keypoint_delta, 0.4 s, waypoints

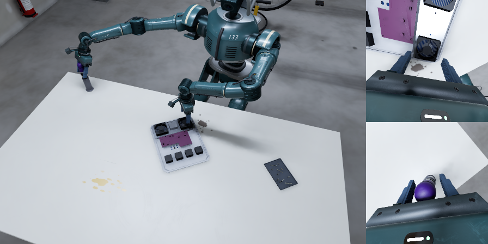R -594 998 1160, -30 91 -27, -68 0 74, 60. L 15 1048 878, 0 100 -1, -31 1 95, 75. Base. Camera 1136, 0 78 62, 100 0 0

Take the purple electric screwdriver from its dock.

R500500500471500531529500469 L500500500 B500500500
